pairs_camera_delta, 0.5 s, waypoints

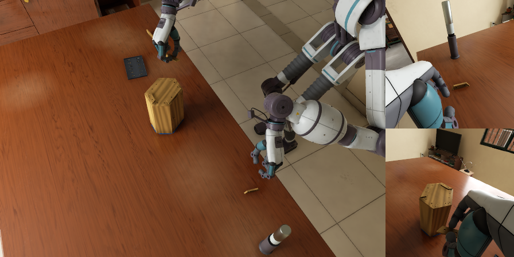R -83 -286 1145, 25 70 67, -66 63 -41, 2, tips 24 42 133, 27 73 135, 9 55 79. L 247 149 1061, -32 63 71, -34 -77 53, 11, tips 24 -36 133, 26 -81 135, 8 -54 93. Base. Camera 1008, 1 -55 -83

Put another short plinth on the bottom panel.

R: position x=-14 y=+44 z=-52 rotation rx=+0.1 ry=-11.0 rz=-18.5 grip=-2 thumb thumb_x=+0 thumb_y=+4 thumb_z=-3 index index_x=+1 index_y=-4 index_z=-2 middle middle_x=+0 middle_y=-1 middle_z=+1 | L: position x=+0 y=+0 z=+0 rotation rx=+0.1 ry=+0.0 rz=+0.1 grip=-1 thumb thumb_x=+0 thumb_y=+0 thumb_z=+0 middle middle_x=+0 middle_y=+0 middle_z=+0
